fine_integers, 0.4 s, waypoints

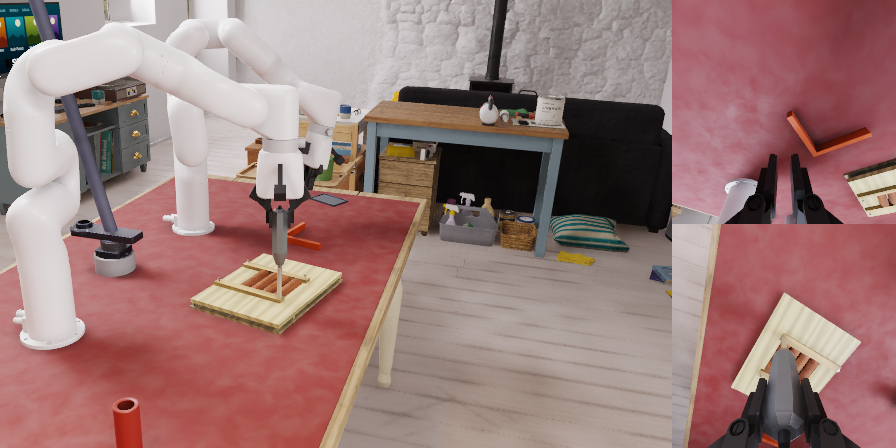R 475 -78 234, 1 -1 -100, -95 -32 0, 33. L 379 468 149, -18 -18 -97, 72 -69 0, 13. Camera 899 -1329 713, -22 91 -35, 97 25 4
47497,-7778,23397,25512,-18303,117,3307,37851,46830,14944,27787,11820,-3628,1327

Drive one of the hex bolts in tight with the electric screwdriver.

47388,-7813,22812,25427,-18408,52,2000,37839,46800,15026,27754,11801,-3659,1327
